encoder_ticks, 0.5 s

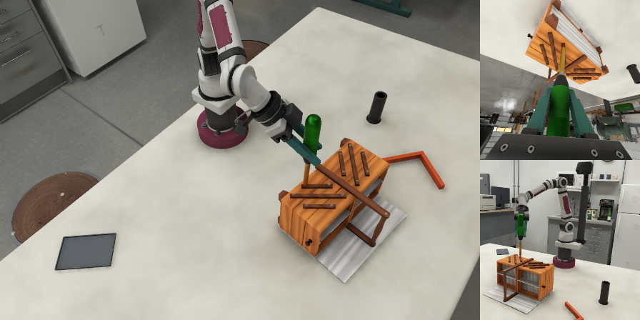R joints 36 8 112 34 60 -110, 407 -118 287, 59 31 -75, -47 88 0, 32. Camera 645 -603 921, -44 45 -78, 77 64 -6
2460,2139,3324,2436,2732,797,32

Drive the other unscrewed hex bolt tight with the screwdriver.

2460,2142,3328,2442,2726,792,0
